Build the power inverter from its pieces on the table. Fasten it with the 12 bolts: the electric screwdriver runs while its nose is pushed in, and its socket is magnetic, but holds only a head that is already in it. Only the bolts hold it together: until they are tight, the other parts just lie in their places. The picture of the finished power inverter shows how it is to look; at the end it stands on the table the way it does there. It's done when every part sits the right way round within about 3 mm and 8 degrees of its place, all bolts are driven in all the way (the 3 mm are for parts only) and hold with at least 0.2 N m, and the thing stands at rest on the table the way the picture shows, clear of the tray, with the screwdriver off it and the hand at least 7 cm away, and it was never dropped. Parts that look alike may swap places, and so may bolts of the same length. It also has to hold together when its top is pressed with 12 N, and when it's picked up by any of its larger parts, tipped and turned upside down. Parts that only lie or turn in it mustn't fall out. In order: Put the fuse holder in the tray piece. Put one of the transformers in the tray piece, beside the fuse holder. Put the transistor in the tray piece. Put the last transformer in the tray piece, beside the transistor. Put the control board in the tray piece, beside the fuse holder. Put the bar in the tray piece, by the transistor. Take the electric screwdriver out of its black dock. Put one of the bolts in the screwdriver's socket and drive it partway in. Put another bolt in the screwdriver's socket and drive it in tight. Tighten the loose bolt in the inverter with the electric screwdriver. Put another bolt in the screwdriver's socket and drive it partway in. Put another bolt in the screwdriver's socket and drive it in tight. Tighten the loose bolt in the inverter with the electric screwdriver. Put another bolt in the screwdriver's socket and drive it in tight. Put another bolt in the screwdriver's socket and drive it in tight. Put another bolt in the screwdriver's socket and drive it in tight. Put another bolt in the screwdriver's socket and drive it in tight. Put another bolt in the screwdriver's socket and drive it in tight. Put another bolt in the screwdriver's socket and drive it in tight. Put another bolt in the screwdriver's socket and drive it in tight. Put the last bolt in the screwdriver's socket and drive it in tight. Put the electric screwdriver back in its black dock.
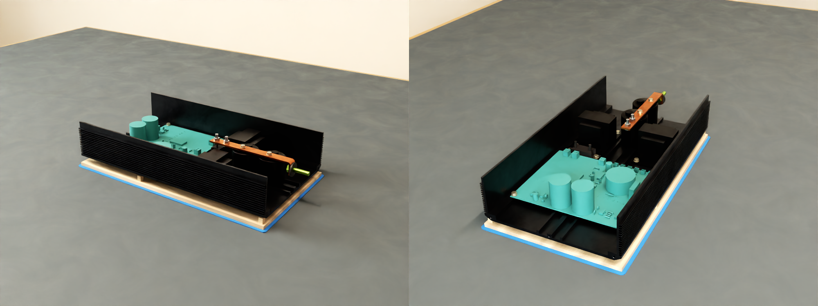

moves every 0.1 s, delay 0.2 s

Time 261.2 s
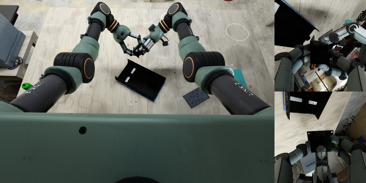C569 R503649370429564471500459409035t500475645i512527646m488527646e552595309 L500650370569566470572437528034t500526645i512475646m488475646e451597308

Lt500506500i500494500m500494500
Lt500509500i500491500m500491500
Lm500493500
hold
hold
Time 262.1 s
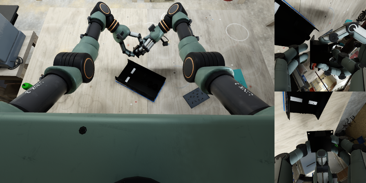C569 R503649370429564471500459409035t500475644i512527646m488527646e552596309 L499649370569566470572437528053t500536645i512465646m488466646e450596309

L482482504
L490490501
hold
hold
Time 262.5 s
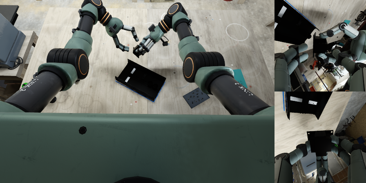C569 R504649370429564471500459409035t500475644i512527646m488527646e552596309 L491642373569566470572437528054t500536645i512465646m488466646e446594311

hold
hold
hold
R502499497497503498500m500472490
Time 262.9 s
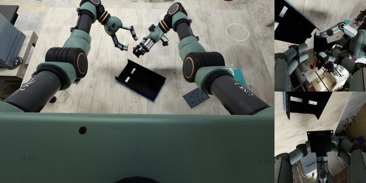C569 R503649370429564471500459409035t500475644i512527646m488527646e552596309 L491642374569566470572437528054t500536645i512465646m488466646e446594311

R505500496493508495500
R510502495486515491500
R514504494481522488500
R518505493477527485500
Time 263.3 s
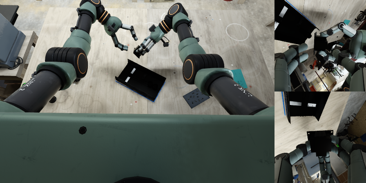C569 R506651370430566473486450415035t500475644i512527646m488527646e553598307 L491642373569566470572437528054t500536645i512465646m488466646e446594311

R519506492475530484500
R519507493475532483500
R519508493475533483500
R518507494476533484500
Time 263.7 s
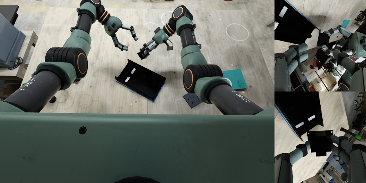C569 R513655368436574477440434454035t500475645i512527646m488527646e555605301 L491642374569566470572437528054t500536645i512465646m488466646e446594311

R519508494477534485500
R520508493478535485500
R520507493478536485500
R519507494479537485500
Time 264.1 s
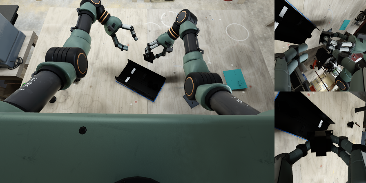C569 R522659366444581482417446513035t500475645i512527646m488527646e557610297 L491642374569566470572437528054t500536645i512465646m488466646e446594311

R517508494481537486500i500472490
R517507494482538487500
R518507494482538487500
R519507494483539487500
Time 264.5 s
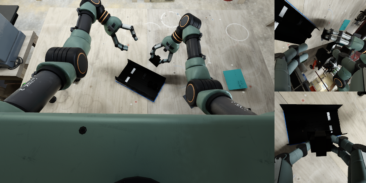C569 R530664364453587486433476570035t500475644i512527646m488527646e559614292 L491642374569566470572437528054t500536645i512465646m488466646e446594311

R518508494484540487500
R518508494485541487500t500532486
R518507495487541488500
R517507495488541489500
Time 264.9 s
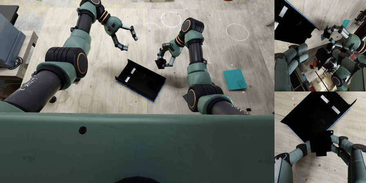C569 R539668362464592489484506598035t500475645i512527646m488527646e560617288 L491642374569566470572437528054t500536645i512465646m488466646e446594311

R517508494488542489500
R518507494490541489500
R519507494491542489500
R519507494492543490500
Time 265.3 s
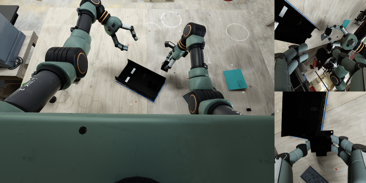C569 R547673361474596492545519587035t500475645i512527646m488527646e561619284 L491642374569566470572437528054t500536645i512465646m488466646e446594311

R519508494493543490500
R519508494494543490500
R518507494496544491500
R517506494498543492500
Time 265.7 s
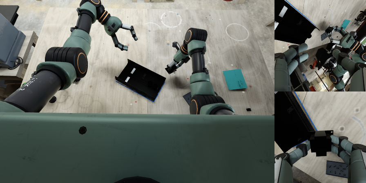C569 R556677359485599495591516538035t500475645i512527646m488527646e563621281 L491642374569566470572437528054t500536645i512465646m488466646e446594311

R518508493498544491500
R517507495499540492500
R514505496500535494500
R510503497500526496500
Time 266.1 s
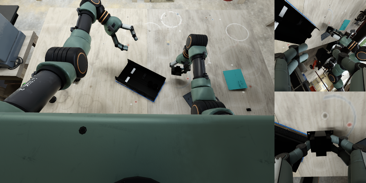C569 R564681357495600499597504476035t500474645i512527646m488527646e564623277 L491642374569566470572437528054t500536645i512465646m488466646e446594311

R506501498500516497500
R502499498500507498500
hold
hold
